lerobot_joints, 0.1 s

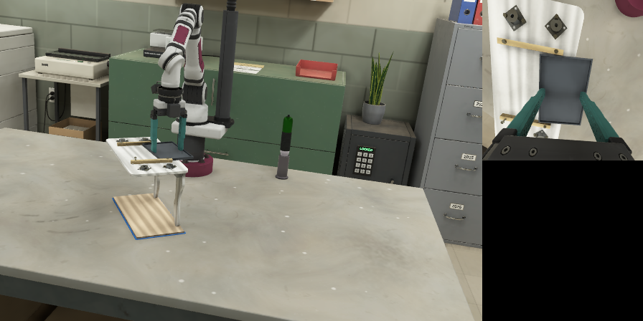R joints -5 22 97 -20 72 -56, 396 37 206, -1 0 -100, -66 75 0, 70. Camera 1778 473 669, -94 -15 -32, -19 98 9
{"j1.pos": -5.3, "j2.pos": 21.7, "j3.pos": 97.1, "j4.pos": -19.8, "j5.pos": 72.2, "j6.pos": -55.8, "grip.pos": 88}

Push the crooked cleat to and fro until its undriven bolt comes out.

{"j1.pos": -4.9, "j2.pos": 21.8, "j3.pos": 97.0, "j4.pos": -19.8, "j5.pos": 72.3, "j6.pos": -58.8, "grip.pos": 99}
